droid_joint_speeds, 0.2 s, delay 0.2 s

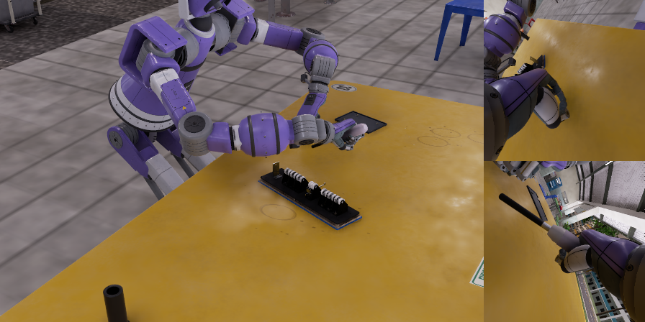R joints 94 32 -61 76 -72 37 94, 672 -15 66, 56 36 -74, -7 92 39, 0, tips 35 64 102, 20 40 66, 5 39 65, -10 37 58. L joints 96 50 -70 114 85 -61 -44, 470 84 17, 22 3 -98, 12 99 5, 0, tips 17 -41 106, 19 -54 107, 7 -45 63, -10 -43 56. Torso joints 296. Base. Camera 1275 -1522 905, -49 73 -48, 84 54 -3

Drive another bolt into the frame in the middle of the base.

[-0.08, -0.10, -0.14, 0.04, -0.07, -0.14, 0.29, 1.00, 0.000, 0.000, 0.000, 0.000, 0.000, 0.000, 0.000, 0.000, 0.000, 0.000, 0.000, 0.000, -0.05, -0.02, -0.03, -0.05, 0.08, 0.07, -0.27, 1.00, 0.000, 0.000, 0.000, 0.000, 0.000, 0.000, 0.000, 0.000, 0.000, 0.000, 0.000, 0.000, 0.000, 0.000, 0.000, 0.00]
